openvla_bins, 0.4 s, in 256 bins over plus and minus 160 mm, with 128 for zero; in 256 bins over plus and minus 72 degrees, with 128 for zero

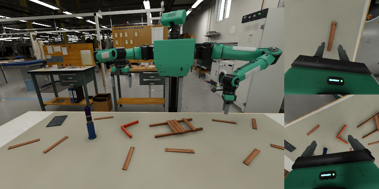R -138 -64 937, 3 94 33, 96 6 -26, 110. L 556 107 922, 4 94 34, 33 -33 88, 46. Base. Camera 515, -4 -94 -33

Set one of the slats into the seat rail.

128 128 128 128 128 128 255 128 132 130 128 128 128 106 128 128 128
